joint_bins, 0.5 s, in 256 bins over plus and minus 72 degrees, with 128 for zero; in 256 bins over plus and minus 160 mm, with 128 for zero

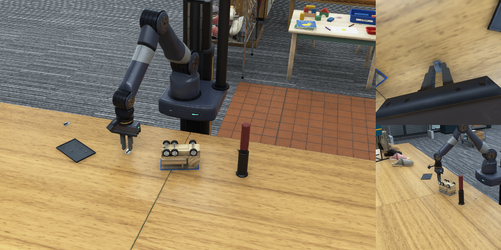R joints 13 48 83 0 49 -11, 533 -106 25, 0 0 -100, -2 -100 0, 18. Torso joints 430. Base. Camera 1999 570 1120, -82 -23 -53, -28 96 1

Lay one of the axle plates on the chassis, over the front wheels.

128 130 128 128 126 128 0 128 128 128 128
